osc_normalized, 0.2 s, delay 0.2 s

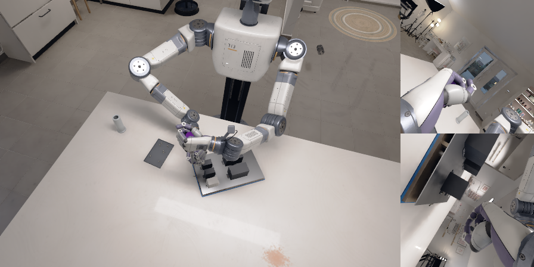R 624 -76 876, 97 -15 -22, 15 99 0, 0, tips 18 41 106, 19 53 107, 6 45 63, -10 43 56, -22 42 51. L 587 -139 1092, -49 -87 3, -86 48 -18, 0, tips 38 -65 101, 20 -36 72, 5 -35 72, -9 -31 71, -23 -34 71. Base. Camera 1045 81 1784, -54 -16 -83, -30 95 2

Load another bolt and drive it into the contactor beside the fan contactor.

[0.000, 0.002, -0.004, 0.000, 0.000, 0.000, 1.00, 0.000, 0.000, 0.000, 0.000, 0.000, 0.000, 0.000, 0.000, 0.000, 0.000, 0.000, 0.000, 0.000, 0.000, 0.000, 0.000, 0.000, 0.000, 0.000, 0.000, 0.000, 1.00, 0.000, 0.000, 0.000, 0.000, 0.000, 0.000, 0.000, 0.000, 0.000, 0.000, 0.000, 0.000, 0.000, 0.000, 0.000, 0.000, 0.000, 0.000]
